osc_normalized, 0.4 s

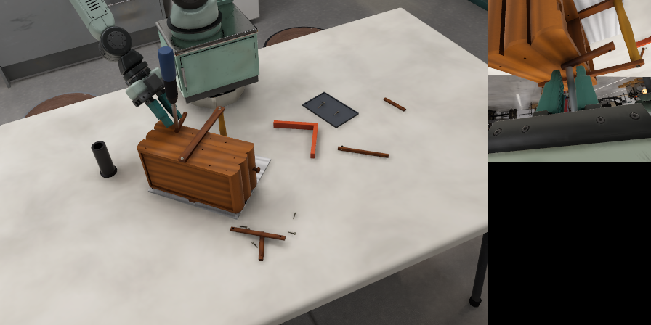R 310 -206 187, 58 33 -74, -50 87 0, 21. Camera 1240 -337 920, -67 22 -70, 39 92 -8

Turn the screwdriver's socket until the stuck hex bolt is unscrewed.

[-0.002, 0.000, 0.000, 0.000, 0.000, 0.000, 1.00]
